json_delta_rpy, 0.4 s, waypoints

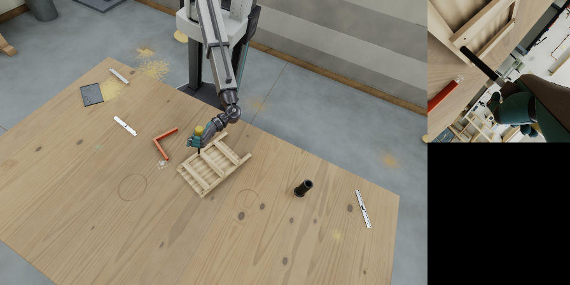R 696 308 136, 45 -88 -12, 87 47 -18, 0, tips 36 66 102, 19 32 74, 5 29 74, -8 26 68, -20 28 67. Base. Camera 1124 621 943, -50 -21 -84, -49 87 7

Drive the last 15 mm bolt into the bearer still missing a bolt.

{"arm": {"position": {"x": 27.6, "y": -5.8, "z": -13.6}, "rotation": {"roll": 2.7, "pitch": 14.6, "yaw": 0.8}, "thumb": {"thumb_x": -2.0, "thumb_y": 2.0, "thumb_z": -1.0}, "index": {"index_x": 1.1, "index_y": -0.2, "index_z": -6.0}, "middle": {"middle_x": 0.0, "middle_y": 0.0, "middle_z": -0.1}, "ring": {"ring_x": 0.2, "ring_y": 0.3, "ring_z": -8.9}, "little": {"little_x": 2.4, "little_y": 0.5, "little_z": -15.4}}}
